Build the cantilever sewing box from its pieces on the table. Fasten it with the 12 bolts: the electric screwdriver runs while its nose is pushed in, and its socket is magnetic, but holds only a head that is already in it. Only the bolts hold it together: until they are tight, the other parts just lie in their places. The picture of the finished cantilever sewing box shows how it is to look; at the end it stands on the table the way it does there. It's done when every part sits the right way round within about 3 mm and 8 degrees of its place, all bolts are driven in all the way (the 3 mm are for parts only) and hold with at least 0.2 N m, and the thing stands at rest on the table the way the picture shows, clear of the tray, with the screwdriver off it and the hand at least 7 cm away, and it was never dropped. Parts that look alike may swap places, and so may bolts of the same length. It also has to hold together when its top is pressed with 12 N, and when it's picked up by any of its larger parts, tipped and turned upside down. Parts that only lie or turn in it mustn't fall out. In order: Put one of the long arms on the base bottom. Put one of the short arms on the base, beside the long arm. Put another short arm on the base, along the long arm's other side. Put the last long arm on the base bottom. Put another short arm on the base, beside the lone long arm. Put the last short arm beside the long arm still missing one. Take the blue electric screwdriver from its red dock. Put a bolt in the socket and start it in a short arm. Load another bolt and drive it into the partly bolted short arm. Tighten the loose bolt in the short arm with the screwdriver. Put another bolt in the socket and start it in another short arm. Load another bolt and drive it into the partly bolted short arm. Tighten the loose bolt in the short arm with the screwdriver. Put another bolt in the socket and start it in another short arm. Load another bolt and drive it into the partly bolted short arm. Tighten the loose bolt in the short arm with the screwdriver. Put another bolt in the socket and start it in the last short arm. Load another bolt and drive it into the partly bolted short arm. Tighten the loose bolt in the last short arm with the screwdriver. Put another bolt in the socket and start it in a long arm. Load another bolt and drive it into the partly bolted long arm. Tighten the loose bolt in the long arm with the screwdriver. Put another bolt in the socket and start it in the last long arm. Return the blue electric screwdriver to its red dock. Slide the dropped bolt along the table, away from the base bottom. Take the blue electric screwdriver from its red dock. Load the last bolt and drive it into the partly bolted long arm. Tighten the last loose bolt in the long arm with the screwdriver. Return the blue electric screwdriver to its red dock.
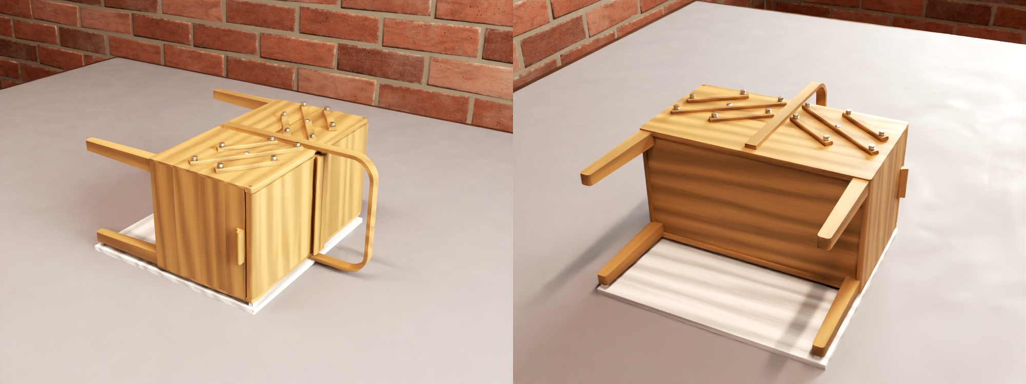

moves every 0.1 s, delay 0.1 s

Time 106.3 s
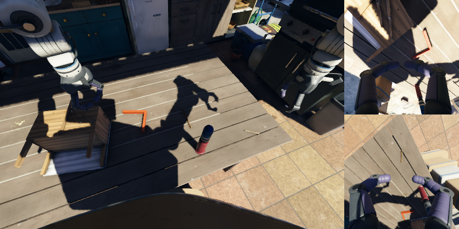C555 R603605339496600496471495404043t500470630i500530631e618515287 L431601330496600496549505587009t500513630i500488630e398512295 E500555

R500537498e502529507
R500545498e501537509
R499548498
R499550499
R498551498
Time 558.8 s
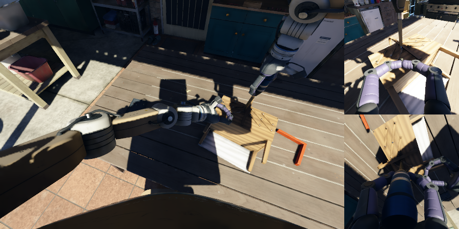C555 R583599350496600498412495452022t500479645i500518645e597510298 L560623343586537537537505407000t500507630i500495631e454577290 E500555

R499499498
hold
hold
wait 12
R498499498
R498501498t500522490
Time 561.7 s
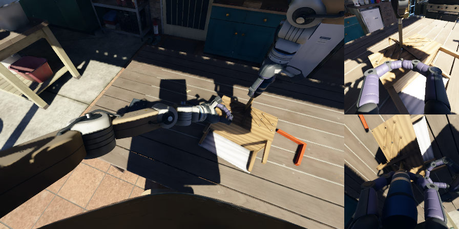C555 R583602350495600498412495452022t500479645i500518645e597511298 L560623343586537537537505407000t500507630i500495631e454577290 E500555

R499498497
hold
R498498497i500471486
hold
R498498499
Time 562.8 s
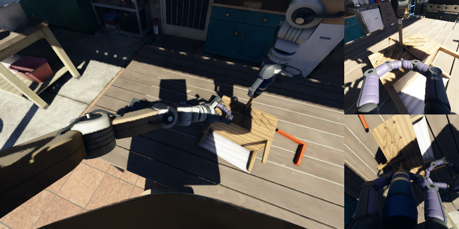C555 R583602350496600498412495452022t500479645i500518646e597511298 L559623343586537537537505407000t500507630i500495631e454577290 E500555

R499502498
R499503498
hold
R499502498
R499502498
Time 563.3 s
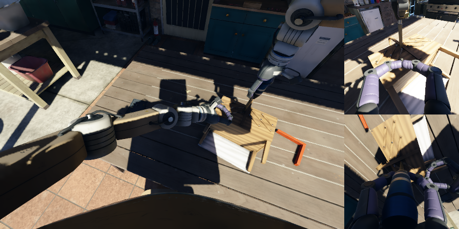C555 R583603350496600498412495452022t500479645i500518645e598514299 L560624343586537537537505407000t500507630i500495631e455577290 E500555

hold
hold
hold
hold
hold
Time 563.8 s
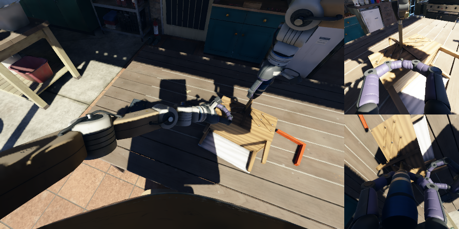C555 R583603350496600498412495452022t500480645i500518645e598514299 L560624343586537537537505407000t500507630i500495631e455577290 E500555

R499501498
hold
hold
hold
hold
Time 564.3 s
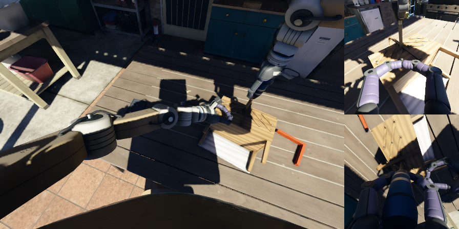C555 R583603350496600498412495452022t500480645i500518645e598514299 L560624343586537537537505407000t500507630i500495631e455577290 E500555

R499499498
hold
hold
hold
hold
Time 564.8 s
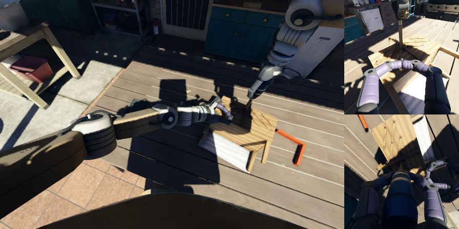C555 R583603350496600498412495452022t500480645i500518645e598514299 L560624343586537537537505407000t500507630i500495631e454577290 E500555

hold
Li500503498
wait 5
R499497498
R499492498
R498486498
R498477498
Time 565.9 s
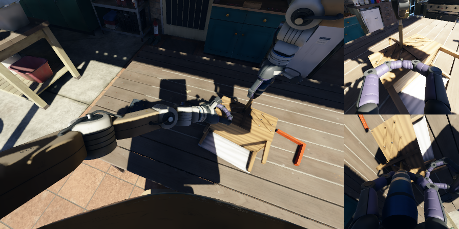C555 R583602349495600498412495452022t500479645i500519646e598513298 L560624343586537537537505407000t500507630i500494631e454577289 E500555

R496469497 L497498498
R494459497 L494498498
R485459495 L485498496
R468470491500501500500e483482496 L469498492e462508508
R454484488 L457498490501499499500
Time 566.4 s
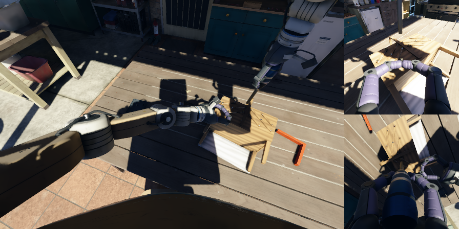C555 R579585349495600499412495453022t500479645i500519646e593503295 L555624342585537537538505407000t500507630i500494631e445579291 E500555

R449493487500500500500 L453496489502498496500
R448497487e477495504 L456495488504496493500
R451500487500500501500 L463494488505495490500
R451500487e472498504 L468494489506494487500e468519479
R449500486500500501500 L471494490507493484500
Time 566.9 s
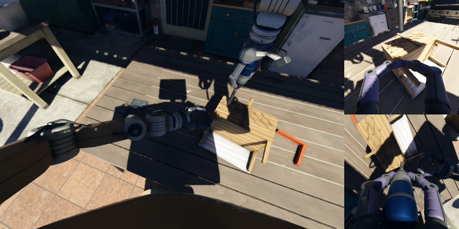C555 R556583343496600499412496453022t500480645i500519646e585500297 L536622338586528543543506410000t500507630i500494630e426586287 E500555

R450499487501500501500 L473493491508493485500
R452499489 L474493493507494487500
R459499491 L479494495505495490500
R472498493 L489496499503497493500
R484498495 L499496502502499496500
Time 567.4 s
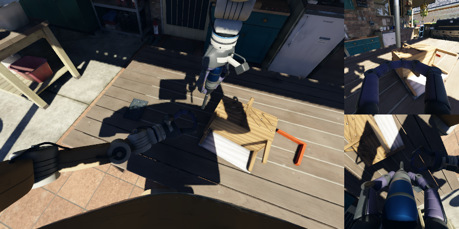C555 R531583338495600500412496453022t500480645i500519646e569501299 L522618334584504554554504416000t500507630i500494630e415594275 E500555

R494499497 L507497504501499498500
L511497505
R501498498 L512498505
L508498504
L504499501
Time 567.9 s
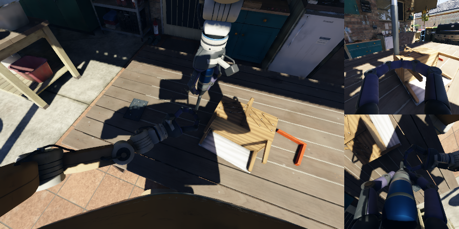C555 R527584337494600500412495453022t500480645i500519646e566501298 L525617337583500555555503417000t500507630i500494630e420595275 E500555

hold
hold
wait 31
Li500504499
L498497500t500494496i500507497
L496496502t500493494i500509495
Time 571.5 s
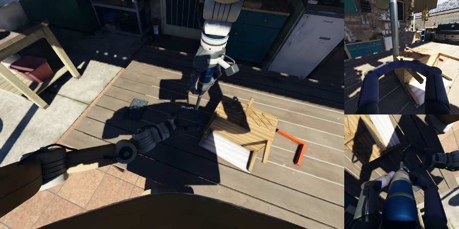C555 R527584337494600500412495453022t500480645i500519646e566501298 L526617337583500555555503417000t500507630i500494631e420595275 E500555

L496496503e498495506
L496495504t500492494i500510495
L497495503
L498495501
L499495499
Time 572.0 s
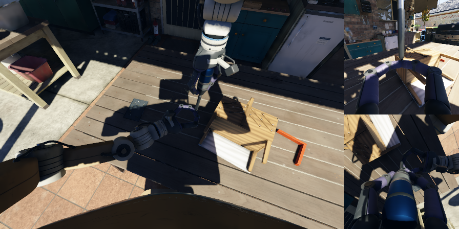C555 R527584337494600500412495453022t500480645i500519646e566501298 L524616339583500555555503417000t500507630i500495631e418593277 E500555

hold
L500497499
hold
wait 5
R501499499500490500500
R501499500500469500500
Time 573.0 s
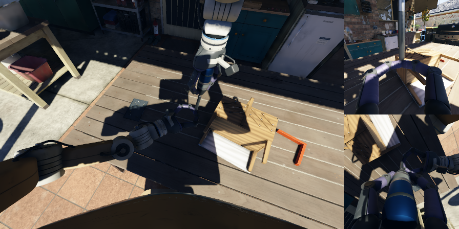C555 R527583337494600500412495453022t500480645i500519646e566501298 L524615339583500555555503417000t500507630i500495631e418593277 E500555

R501498501500452500500
R500498501500446500500i500470485e492491493
R500498501501445500500 Lt500493494i500508496
R501498501501445500500 Lt500496498i500507496
R500498501500445500500 Lt500495497
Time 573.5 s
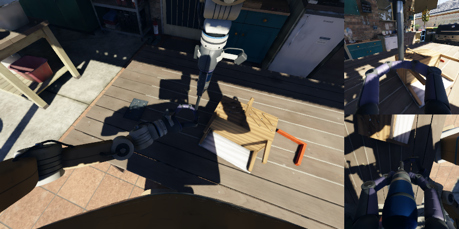C555 R525583338496600496472495404022t500480645i500519646e564497296 L524615339583500555555503417000t500506629i500496630e418593277 E500555

R499498500500444500500 Li500508495
R500498500501465500500 Lt500494496i500509494
R501498498501506500500 Li500510494
R501498497500541501500
R501498496500555501500
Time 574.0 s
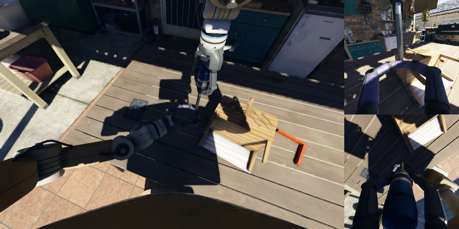C555 R524584338500600494532495406022t500480645i500519646e562495294 L524615339583500555555503417000t500506629i500496630e418593278 E500555

R501498496500555500500
R500499496500555500500 Lt500493496
R500499497500556500500
R500499497500556500500e500509505
R500498497500546500500
